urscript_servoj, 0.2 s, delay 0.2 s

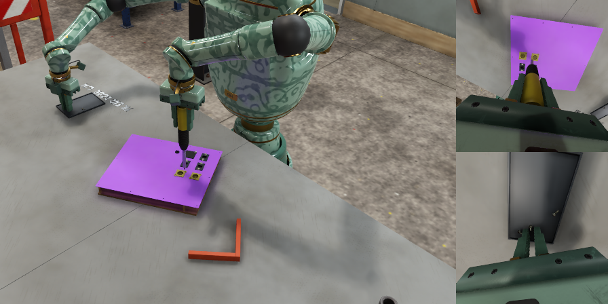R joints 75 58 -90 69 -117 78 152, 512 -465 15, 0 0 -100, -32 95 0, 11. L joints 124 24 -121 108 130 -77 119, 448 101 211, -1 0 -100, 41 -91 0, 30. Torso joints 300. Base. Camera 1139 922 972, -57 -53 -63, -71 71 4
servoj([1.3063, 1.0139, -1.5762, 1.2046, -2.0418, 1.3656, 2.6479]) # right
rq_move(229) # right
servoj([2.1618, 0.4252, -2.1060, 1.8812, 2.2678, -1.3520, 2.0803]) # left
rq_move(186) # left
set_torso([0.300])
set_base([0.000, 0.000, 0.0000])

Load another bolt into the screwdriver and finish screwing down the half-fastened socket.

servoj([1.2991, 1.0077, -1.5716, 1.1941, -2.0416, 1.3617, 2.6796]) # right
rq_move(230) # right
servoj([2.1630, 0.4239, -2.1051, 1.8789, 2.2713, -1.3542, 2.0798]) # left
rq_move(209) # left
set_base([0.000, 0.000, 0.0001])
